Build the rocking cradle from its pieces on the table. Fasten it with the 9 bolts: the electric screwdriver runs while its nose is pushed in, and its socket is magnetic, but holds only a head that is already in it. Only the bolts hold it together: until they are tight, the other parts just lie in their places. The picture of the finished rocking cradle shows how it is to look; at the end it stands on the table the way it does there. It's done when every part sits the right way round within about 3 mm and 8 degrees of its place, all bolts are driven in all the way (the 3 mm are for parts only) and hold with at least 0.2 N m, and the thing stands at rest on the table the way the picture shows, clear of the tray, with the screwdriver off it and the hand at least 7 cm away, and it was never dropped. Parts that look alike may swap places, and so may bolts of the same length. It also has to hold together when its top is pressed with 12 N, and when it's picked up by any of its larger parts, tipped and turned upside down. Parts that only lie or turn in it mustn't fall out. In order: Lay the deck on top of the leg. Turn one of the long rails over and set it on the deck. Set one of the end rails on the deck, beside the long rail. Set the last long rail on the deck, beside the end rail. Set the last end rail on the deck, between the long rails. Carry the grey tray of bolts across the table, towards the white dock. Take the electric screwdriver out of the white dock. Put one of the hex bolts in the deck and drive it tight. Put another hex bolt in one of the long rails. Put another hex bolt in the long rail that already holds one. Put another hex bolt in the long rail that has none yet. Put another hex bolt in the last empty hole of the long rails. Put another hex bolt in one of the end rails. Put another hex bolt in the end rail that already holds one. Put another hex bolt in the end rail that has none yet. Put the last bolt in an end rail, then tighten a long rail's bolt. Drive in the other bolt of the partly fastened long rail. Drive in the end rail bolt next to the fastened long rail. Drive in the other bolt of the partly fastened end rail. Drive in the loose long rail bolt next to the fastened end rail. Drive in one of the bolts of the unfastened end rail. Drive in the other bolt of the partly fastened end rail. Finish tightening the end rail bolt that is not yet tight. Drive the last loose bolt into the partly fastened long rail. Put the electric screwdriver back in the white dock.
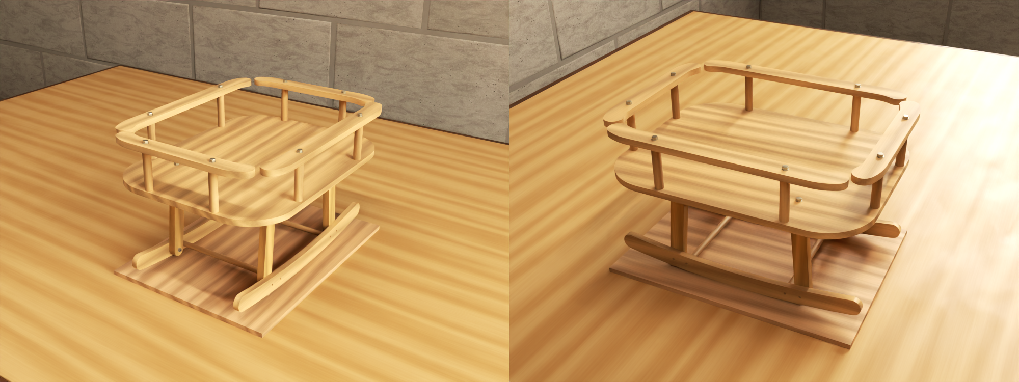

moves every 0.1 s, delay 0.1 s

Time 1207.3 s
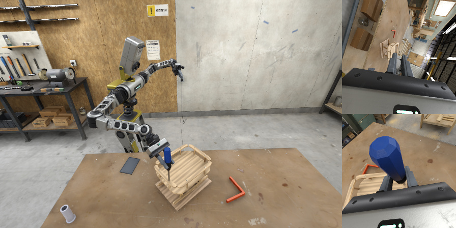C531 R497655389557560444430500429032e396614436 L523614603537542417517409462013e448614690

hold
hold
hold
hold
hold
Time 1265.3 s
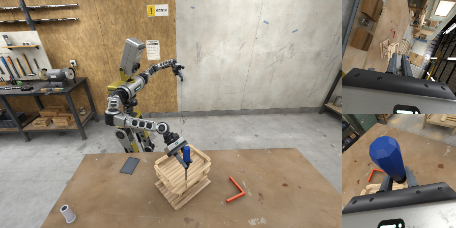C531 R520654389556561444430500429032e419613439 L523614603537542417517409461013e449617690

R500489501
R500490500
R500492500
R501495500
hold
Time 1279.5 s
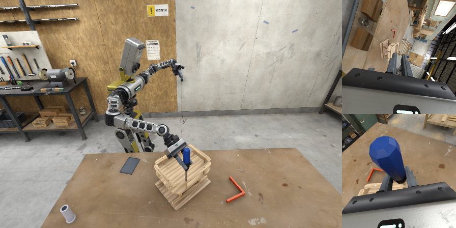C531 R520657388557560444430500428032e420614439 L523614603537542417517409462013e449617690

hold
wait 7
R501505500501498500500
R501504500501494500500
R501494500501494500500
R500479500
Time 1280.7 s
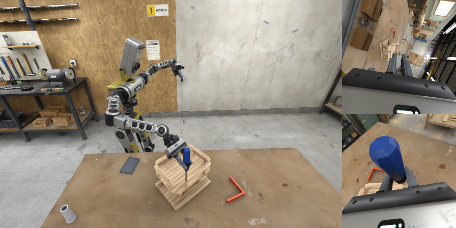C531 R520656389559561447433500426032e419614439 L523614603537542417517409462013e449617690

R500468500500499500500
R499462502
R499473501
R500487500
R501495499
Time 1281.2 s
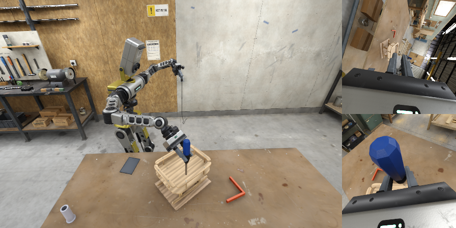C531 R520643389560561449435500424032e418611439 L523614603537542417517409462013e449617690

R501495500
R500494501
R499495501
R499497501
hold
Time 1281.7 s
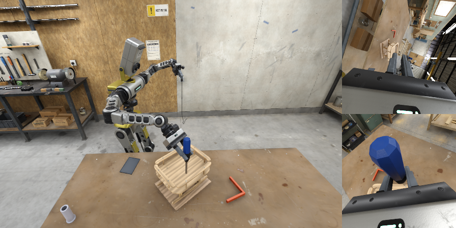C531 R520641389560561449435500424032e418610439 L523614603537542417517409461013e449617690

hold
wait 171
B500500498
R495498497500501500500 L501500497500501500500 B500500490
R485498490500502500500 L503500490500502500500 B500500476
R472499482500504499500 L504500482500504500500 B500500462
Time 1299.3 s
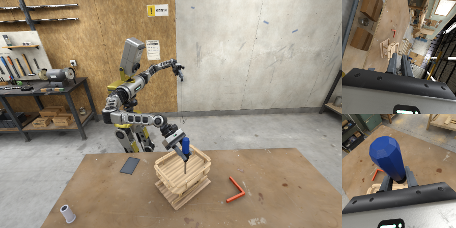C531 R517640387559561447434500425032e416610439 L523614601536542417517409461013e451617689

R464500479500505499500 L504499477500506500500 B500500449
R463499481500506500500 L504499477500506500500 B500500440
R467498486500505500500 L503500479500504500500 B500500433
R474499492500504500500 L501500484500503500500 B500500430
R482499495 L499500490500502500500 B500500430
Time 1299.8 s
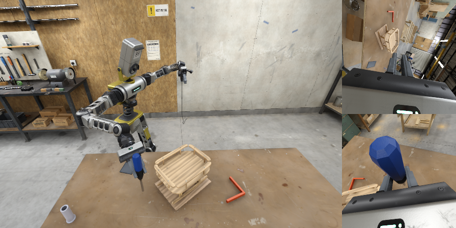C531 R460640362542561433415500447032e377612439 L528614565510542410505409458013e486618670

L499500497 B500500434
R504498502 L501500504 B500500440
R514499503500499500500 L502500510500498500500 B500500450
R525499503500497500500e514493495 L503500515500497500500 B500500462
R534498503499495500500 L504500520499496500500e484496517 B500500476
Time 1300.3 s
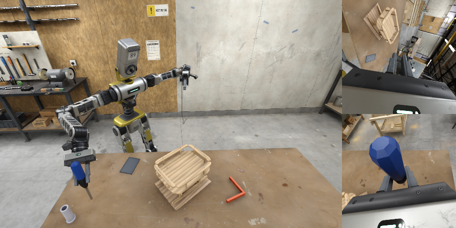C531 R406641354524561424404500470032e346613450 L523614534487543410494410458013e509618647

R542498503499494500500e525493492 L506501524499494500500
R542499503500495501500 L507501525500494500500
R536496503500496500500 L505499520500495500500
R519500503500497500500 L502500512
R506499501
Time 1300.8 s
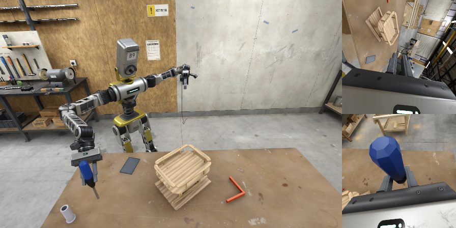C531 R418640355527561426406500465032e354609448 L525614541493542410497409458013e503616653

hold
R501499501 L500500501
hold
hold
hold
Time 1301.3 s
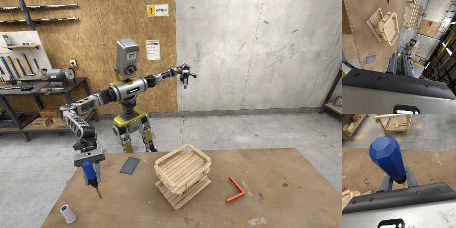C531 R420641355528561426407500464032e355609448 L525614542493542410497409458013e502616654

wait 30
R496501501500502500500
R490503502500505500500
R479506503500509500500
R468509504500514500500
R459512505500519500500
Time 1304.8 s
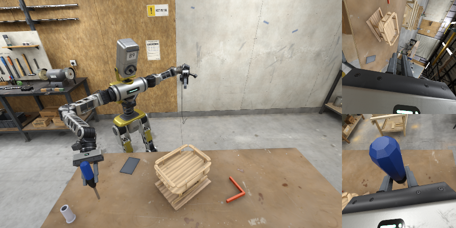C531 R415642356522561424404500472032e352610449 L525614542493542410497409458013e502616654

R454515506500522500500
R452516507500523500500
R453515508500523500500
R454516508500524500500
R454518508500524500500
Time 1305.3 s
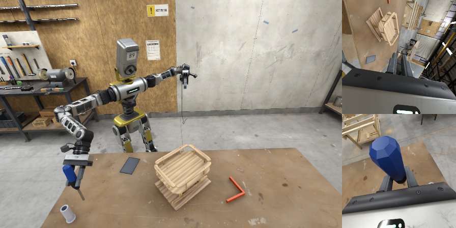C531 R391650360491561421401500512032e342614452 L525614542493542410497409458013e502616654

R453518508500523501500
R450517508500523501500
R452516507500523500500
R457516507500521500500
R467517506500517500500
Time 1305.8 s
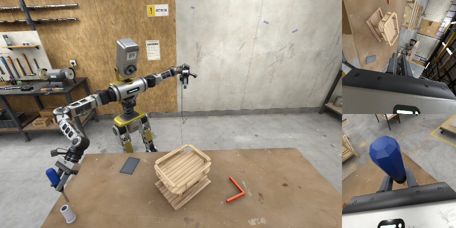C531 R364661364457561433416500554032e339617453 L525614542493542410497409458013e502616654

R476520505500512500500
R487520503500507500500
R495519502500503500500e506500497
R499515502 Le500500500
R500509501500500500500
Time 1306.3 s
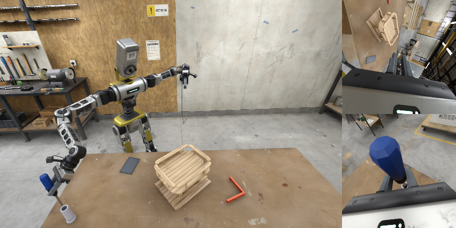C531 R353672367444561443429500570032e340618453 L525614542493542410497409458013e502616654

R500504501
hold
hold
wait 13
R500500500
R500502500
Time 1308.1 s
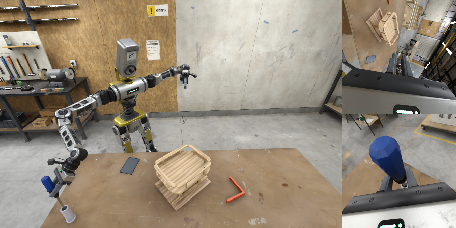C531 R353674367445561443429500570032e341619452 L525614542493542410497409458013e502616654

R501506500
R501511500
R501516500
R501520500e510502496
R500523500 Le500500500
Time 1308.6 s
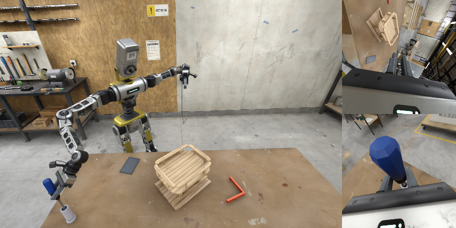C531 R353680367444561443429500570032e343621452 L525614542493542410497409458013e502616654

R500525500e510506496
R499525500
R500523500500500500500
R499524502
R500518500
